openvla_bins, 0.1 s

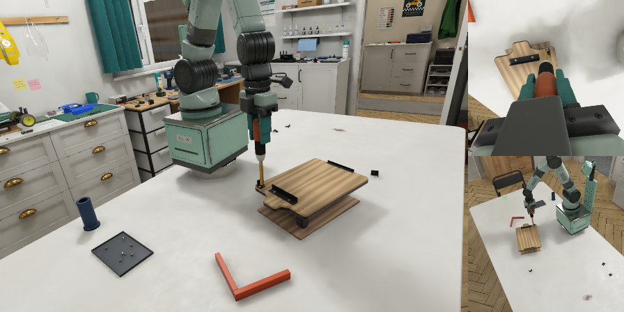R 69 -52 762, 8 91 41, -58 -29 76, 34. Camera 517, -8 -91 -41

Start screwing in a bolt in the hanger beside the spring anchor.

127 129 129 128 128 128 1
